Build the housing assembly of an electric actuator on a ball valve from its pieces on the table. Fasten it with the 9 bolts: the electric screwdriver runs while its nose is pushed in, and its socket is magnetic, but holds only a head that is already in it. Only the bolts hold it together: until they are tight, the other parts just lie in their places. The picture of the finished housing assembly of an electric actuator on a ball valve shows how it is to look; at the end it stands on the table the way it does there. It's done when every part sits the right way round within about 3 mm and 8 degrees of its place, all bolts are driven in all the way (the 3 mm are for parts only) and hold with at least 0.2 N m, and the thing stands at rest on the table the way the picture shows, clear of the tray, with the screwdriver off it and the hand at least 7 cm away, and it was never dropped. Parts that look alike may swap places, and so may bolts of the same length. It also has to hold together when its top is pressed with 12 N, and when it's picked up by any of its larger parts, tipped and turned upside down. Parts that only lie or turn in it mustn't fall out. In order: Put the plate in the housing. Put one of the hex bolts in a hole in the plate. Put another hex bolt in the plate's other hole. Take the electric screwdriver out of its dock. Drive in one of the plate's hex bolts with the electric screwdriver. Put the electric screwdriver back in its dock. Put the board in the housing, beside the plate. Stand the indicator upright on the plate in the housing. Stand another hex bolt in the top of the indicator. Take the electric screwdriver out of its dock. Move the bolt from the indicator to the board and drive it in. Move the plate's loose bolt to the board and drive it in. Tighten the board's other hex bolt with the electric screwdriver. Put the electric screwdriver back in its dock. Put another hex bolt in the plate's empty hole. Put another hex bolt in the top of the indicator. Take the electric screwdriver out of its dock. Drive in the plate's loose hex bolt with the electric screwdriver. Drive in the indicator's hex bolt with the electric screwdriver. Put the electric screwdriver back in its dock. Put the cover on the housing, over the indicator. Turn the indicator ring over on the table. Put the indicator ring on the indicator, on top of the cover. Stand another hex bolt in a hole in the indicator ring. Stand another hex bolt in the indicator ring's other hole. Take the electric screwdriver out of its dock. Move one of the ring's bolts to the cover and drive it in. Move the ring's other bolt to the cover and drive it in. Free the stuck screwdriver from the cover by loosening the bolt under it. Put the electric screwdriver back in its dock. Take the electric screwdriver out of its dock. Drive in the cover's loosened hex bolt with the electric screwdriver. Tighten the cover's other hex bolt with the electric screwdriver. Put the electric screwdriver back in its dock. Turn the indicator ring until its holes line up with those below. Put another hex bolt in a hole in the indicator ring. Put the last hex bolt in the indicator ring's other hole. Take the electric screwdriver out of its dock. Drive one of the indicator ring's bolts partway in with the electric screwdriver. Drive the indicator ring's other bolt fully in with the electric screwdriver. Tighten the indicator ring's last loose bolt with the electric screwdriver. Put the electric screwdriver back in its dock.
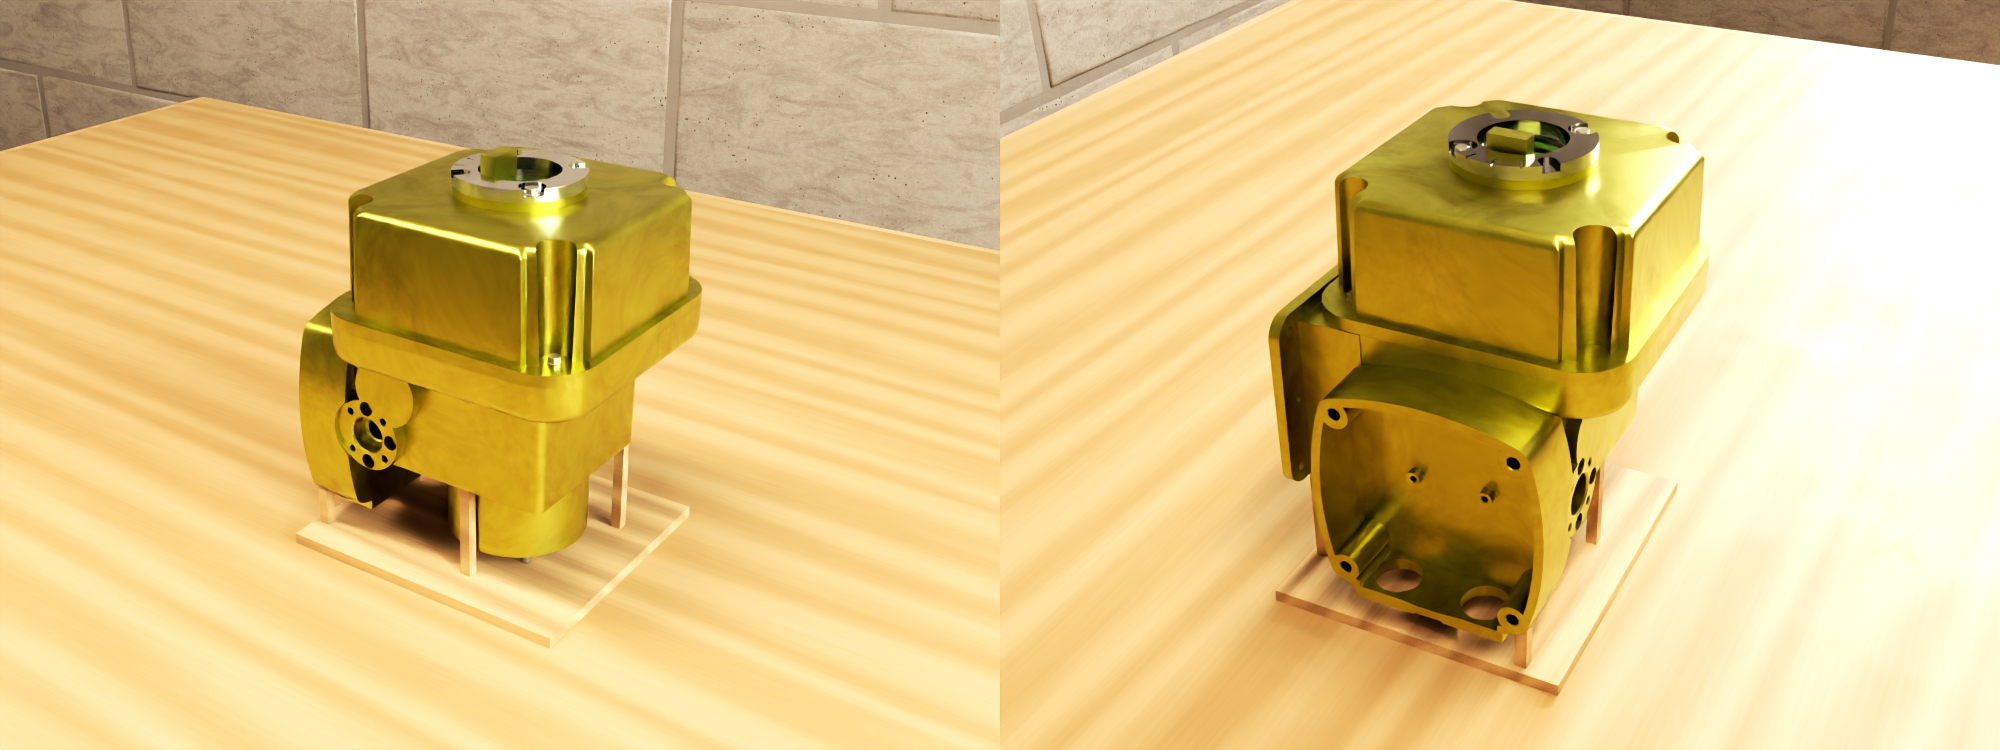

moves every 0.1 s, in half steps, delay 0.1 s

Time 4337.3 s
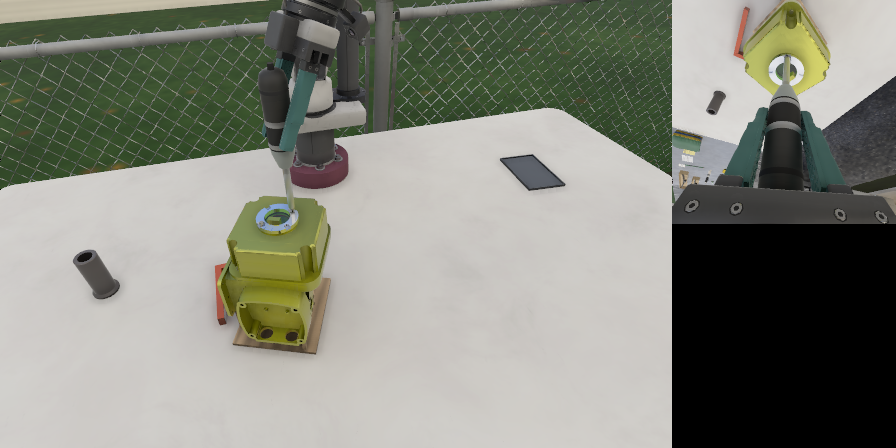C541 R479560361466591476558500419035

hold
hold
hold
hold
hold
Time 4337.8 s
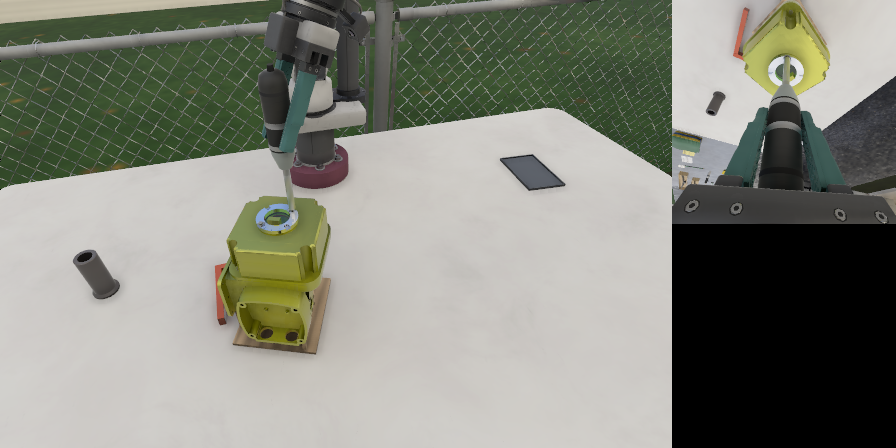C541 R479560361466591476558500419035

hold
hold
hold
hold
hold
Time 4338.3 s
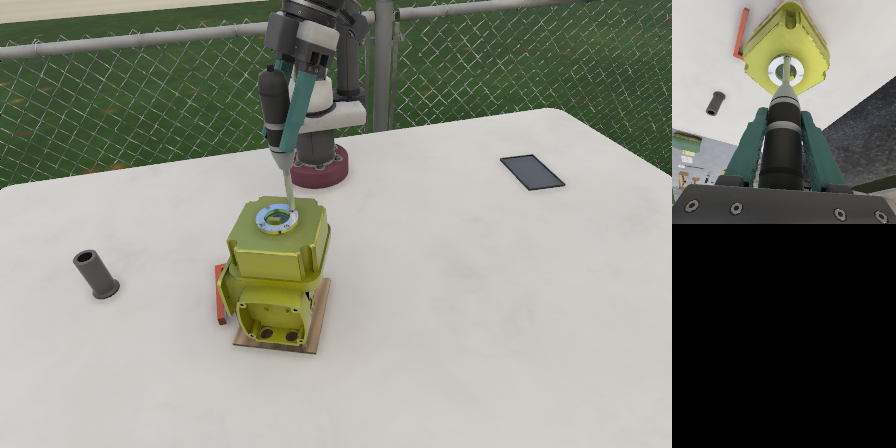C541 R479560361466591476558500419035

hold
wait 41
R500504500
hold
hold
R499504498
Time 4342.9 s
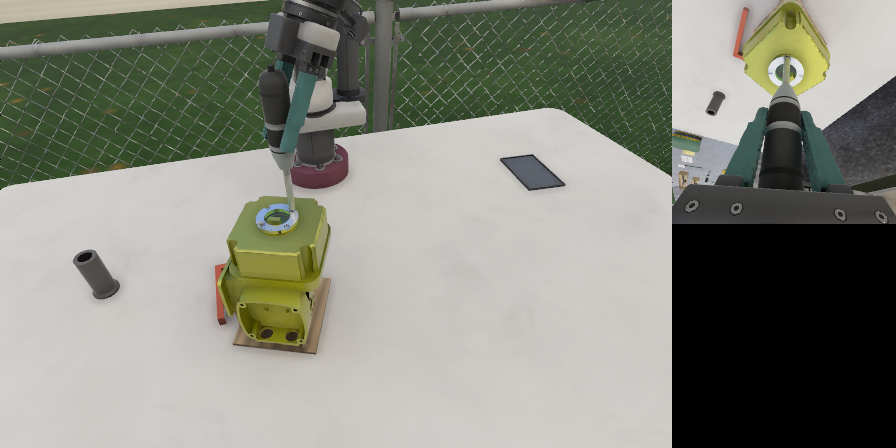C541 R479561361466591475558500419035

hold
hold
R500504500
hold
hold
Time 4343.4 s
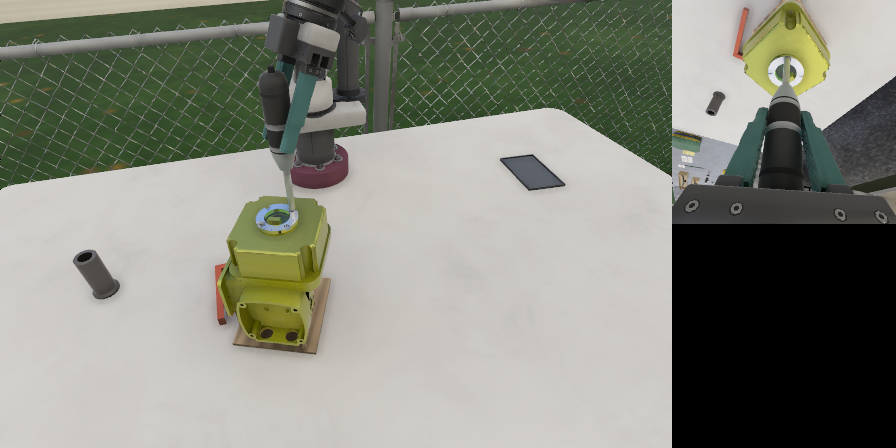C541 R479561361466591475558500419035

R499504498
hold
hold
hold
hold
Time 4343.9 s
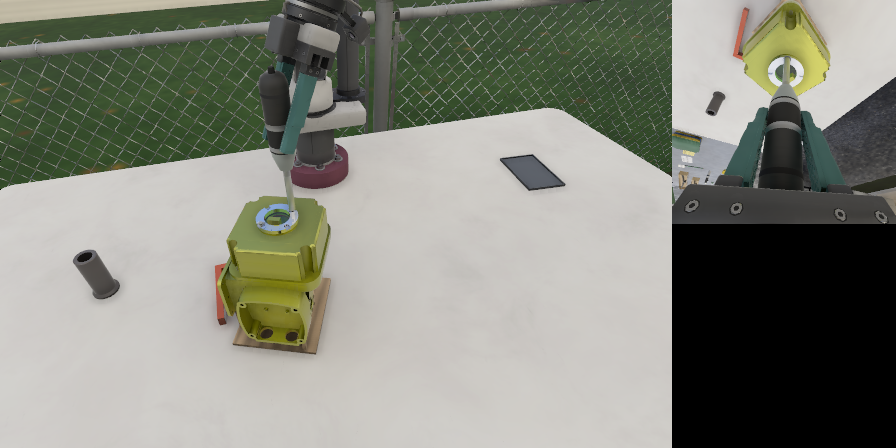C541 R479561361466591476558500419035

hold
hold
hold
hold
hold
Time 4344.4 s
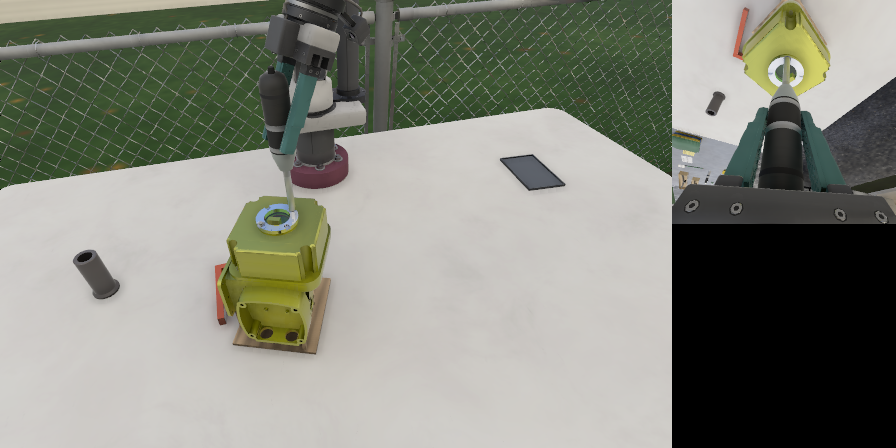C541 R479561361466591476558500419035

hold
hold
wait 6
R500500500
hold
R500500500
